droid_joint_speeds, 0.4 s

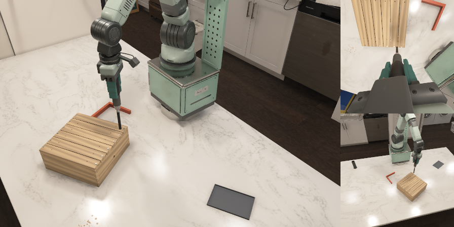R joints -24 15 -9 120 4 45 59, 369 80 297, -1 1 -100, -73 -69 0, 34. Camera 762 914 913, -48 -62 -62, -79 61 0

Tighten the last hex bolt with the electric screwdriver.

[0.02, -0.10, -0.01, 0.19, -0.01, -0.09, -0.03, 1.00]
